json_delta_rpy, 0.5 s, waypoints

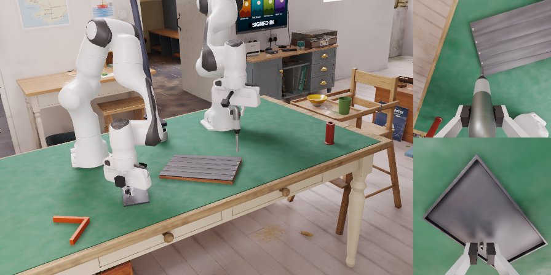R 471 -334 24, 0 0 -100, 87 49 0, 12. L 509 143 251, 1 0 -100, -86 -50 0, 30. Camera 1823 -744 797, -81 45 -38, 51 86 -5

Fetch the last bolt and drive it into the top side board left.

{"right": {"position": {"x": 0.0, "y": 0.0, "z": -8.0}, "rotation": {"roll": 0.0, "pitch": 0.0, "yaw": -0.3}}, "left": {"position": {"x": 0.2, "y": 0.1, "z": 0.1}, "rotation": {"roll": 0.1, "pitch": 0.2, "yaw": -0.1}, "grip": 0.00}}
